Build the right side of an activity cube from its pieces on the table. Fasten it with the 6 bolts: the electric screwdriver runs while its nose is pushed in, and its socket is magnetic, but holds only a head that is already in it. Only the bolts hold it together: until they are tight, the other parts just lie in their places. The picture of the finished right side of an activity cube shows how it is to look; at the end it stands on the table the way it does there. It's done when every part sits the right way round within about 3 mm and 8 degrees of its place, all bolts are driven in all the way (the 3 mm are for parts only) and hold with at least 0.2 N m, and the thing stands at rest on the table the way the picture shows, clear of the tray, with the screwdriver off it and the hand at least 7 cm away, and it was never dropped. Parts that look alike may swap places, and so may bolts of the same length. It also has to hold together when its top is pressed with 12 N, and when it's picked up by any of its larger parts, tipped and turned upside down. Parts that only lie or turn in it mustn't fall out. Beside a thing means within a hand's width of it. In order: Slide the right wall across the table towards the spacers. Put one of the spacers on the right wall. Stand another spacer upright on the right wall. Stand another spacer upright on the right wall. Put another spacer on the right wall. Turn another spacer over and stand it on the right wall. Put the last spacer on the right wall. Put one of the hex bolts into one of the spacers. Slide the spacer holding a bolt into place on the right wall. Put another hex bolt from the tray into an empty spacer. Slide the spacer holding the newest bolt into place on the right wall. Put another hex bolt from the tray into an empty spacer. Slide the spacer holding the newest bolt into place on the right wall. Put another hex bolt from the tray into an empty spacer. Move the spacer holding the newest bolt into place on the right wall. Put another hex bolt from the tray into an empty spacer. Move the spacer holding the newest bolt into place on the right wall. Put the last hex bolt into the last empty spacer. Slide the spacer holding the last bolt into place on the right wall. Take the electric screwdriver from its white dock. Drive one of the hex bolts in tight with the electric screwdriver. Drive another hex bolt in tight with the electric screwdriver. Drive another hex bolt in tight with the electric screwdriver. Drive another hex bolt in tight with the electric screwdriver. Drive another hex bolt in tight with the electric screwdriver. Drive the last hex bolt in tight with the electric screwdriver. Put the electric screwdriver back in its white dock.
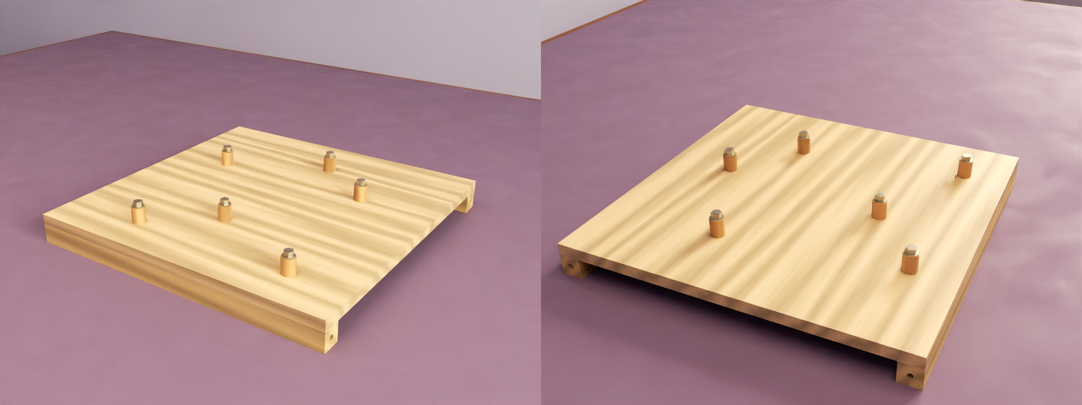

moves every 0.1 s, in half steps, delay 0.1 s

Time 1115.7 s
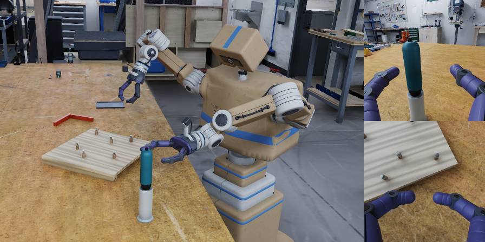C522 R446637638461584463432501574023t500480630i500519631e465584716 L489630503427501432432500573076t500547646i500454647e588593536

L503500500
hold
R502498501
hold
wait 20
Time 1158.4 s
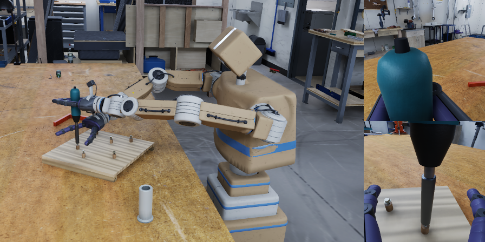C522 R406655581450521416414500551126t500425646i500574647e479620679 L396622594407504536536500593000t500478644i500471657e514611548

Li499556482
Lt501465466i499556482
Lt501465466i499556482
Lt501465466i499556482
Li499556482
Li499556482
Li499556482
Li499556482
Lt501465466i499556482
Lt501465466i499556482
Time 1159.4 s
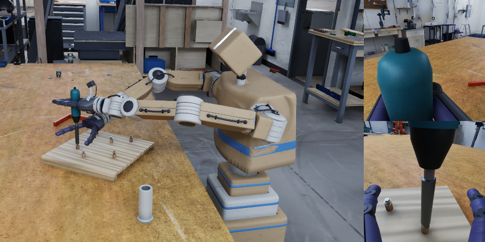C522 R406655581450521416414500551126t500425646i500574647e479620679 L396622594407504536536500593000t500478644i500471657e514611548

Lt501465466i499556482
Li499556482
Li499556482
Li499556482
Li499556482
Lt501465466i499556482
Lt501465466i499556482
Lt501465466i499556482
Li499556482
Li499556482
Li499556482
Li499556482
Lt501465466i499556482
Lt501465466i499556482
Lt501465466i499556482
Lt501465466i499556482
Lt501465466i499556482
Lt501465466i499556482
Li499556482
Lt501465466i499556482
Lt501465466i499556482
Lt501465466i499556482
Lt501465466i499556482
Lt501465466i499556482
Lt501465466i499556482
L504500499t501464466i499556482
L504504499t501465466i499556482
L506506501t501464465i499556482
L504510501t501464465i499555482
Lt501464465i499556482
L504508501t501464465i499556482
